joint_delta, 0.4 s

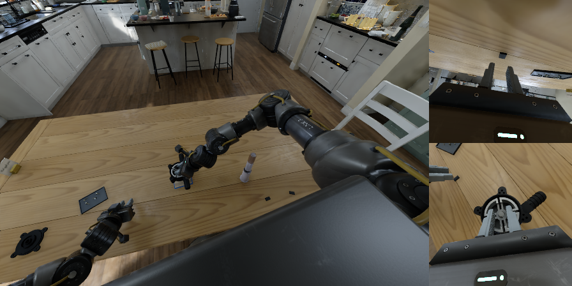R joints 75 20 -113 107 -22 -35 -85, 490 20 870, 36 55 -75, 85 -53 2, 25. L joints 32 54 -98 118 43 -54 54, 446 284 800, 74 -7 -67, 9 100 0, 26. Torso joints 795. Base. Camera 121 -26 1485, 59 -22 -78, -35 -94 0

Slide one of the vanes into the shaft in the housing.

R507502503508491499509494 L500500500500501500499500
